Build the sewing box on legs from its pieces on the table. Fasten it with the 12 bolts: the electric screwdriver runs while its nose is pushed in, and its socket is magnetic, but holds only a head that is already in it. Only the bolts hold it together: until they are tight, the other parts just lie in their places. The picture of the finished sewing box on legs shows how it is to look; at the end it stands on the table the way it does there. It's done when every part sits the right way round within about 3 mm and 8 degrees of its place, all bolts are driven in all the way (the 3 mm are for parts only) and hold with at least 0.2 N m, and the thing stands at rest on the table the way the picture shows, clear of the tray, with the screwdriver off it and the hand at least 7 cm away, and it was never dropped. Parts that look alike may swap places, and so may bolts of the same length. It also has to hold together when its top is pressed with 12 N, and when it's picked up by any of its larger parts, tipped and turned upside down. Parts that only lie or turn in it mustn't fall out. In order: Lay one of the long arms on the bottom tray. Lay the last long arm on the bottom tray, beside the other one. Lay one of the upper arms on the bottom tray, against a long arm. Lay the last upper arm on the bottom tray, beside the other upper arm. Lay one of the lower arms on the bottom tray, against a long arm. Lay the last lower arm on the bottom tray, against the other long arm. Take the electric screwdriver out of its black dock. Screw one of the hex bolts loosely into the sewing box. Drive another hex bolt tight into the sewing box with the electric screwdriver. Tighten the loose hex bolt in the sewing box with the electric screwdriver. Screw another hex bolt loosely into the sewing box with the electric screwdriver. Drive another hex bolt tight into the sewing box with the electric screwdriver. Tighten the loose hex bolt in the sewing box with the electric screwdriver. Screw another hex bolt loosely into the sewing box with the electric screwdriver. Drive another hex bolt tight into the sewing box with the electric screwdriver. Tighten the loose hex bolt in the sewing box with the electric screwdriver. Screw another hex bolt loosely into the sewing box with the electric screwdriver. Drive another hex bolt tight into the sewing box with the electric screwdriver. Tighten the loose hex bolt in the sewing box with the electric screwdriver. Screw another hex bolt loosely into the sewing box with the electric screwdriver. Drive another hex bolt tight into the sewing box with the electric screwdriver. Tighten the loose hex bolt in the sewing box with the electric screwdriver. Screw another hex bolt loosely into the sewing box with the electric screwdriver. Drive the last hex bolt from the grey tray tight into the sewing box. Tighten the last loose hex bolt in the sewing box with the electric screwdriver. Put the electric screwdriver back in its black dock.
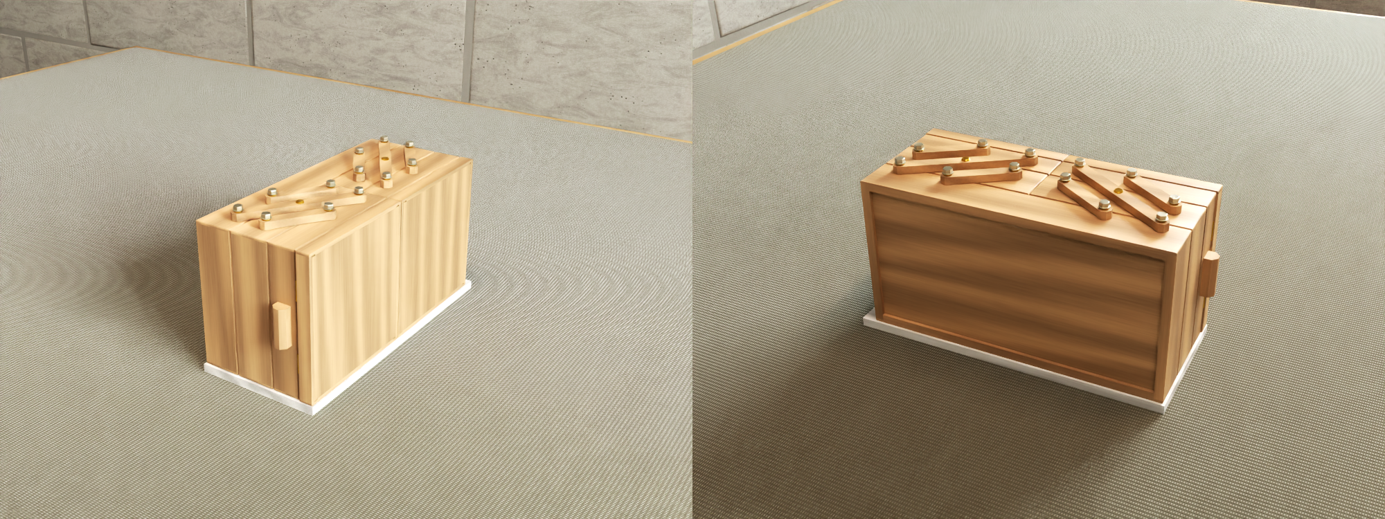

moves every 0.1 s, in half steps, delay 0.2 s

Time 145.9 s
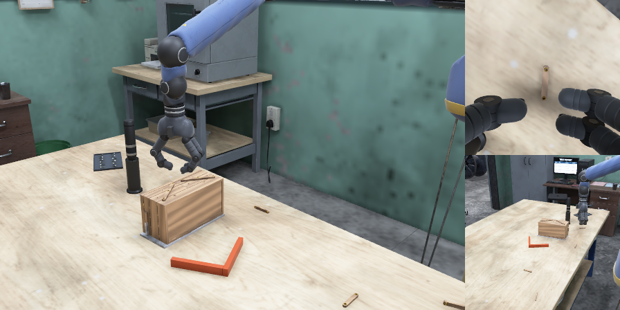C522 R457636567500600500597500475030t500473659i515525660m485525661e530499630

hold
hold
R502496498
hold
